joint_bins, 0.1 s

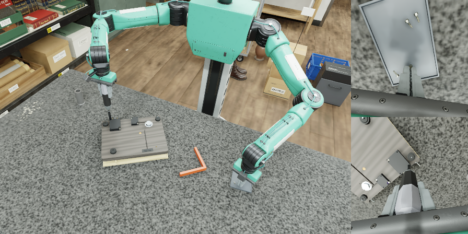R joints 82 54 -79 90 85 -94 31, 637 -358 1002, 0 0 -100, 9 -100 0, 32. L joints 61 43 -77 72 72 -75 10, 671 355 776, 2 -1 -100, 31 95 -1, 2. Torso joints 661. Base. Camera 1359 272 1751, -67 -25 -69, -40 91 6

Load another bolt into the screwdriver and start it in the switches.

131 127 127 131 130 127 133 51 130 130 129 132 129 125 131 0 128 128 128 128
